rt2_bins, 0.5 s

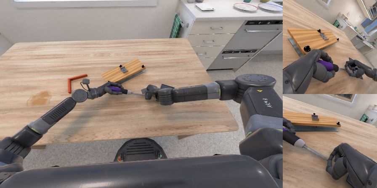R 441 -56 0, 4 38 -93, 100 -9 1, 0, tips 18 39 106, 19 51 108, 6 44 66, -10 42 59, -21 40 53. L 453 104 56, -16 -92 -35, -98 10 19, 23, tips 15 -28 124, 23 -66 125, 7 -66 124, -10 -43 56, -22 -42 51. Base. Head -3 53. Camera 108 -4 556, 53 -4 -85, -6 -100 1

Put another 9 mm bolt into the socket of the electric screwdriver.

0 128 127 126 128 126 128 255 128 128 128 128 128 128 128 128 128 128 128 128 128 128 128 127 127 126 128 128 126 233 128 128 128 128 128 128 128 128 128 128 128 128 128 128 128 128 128 128 128 128
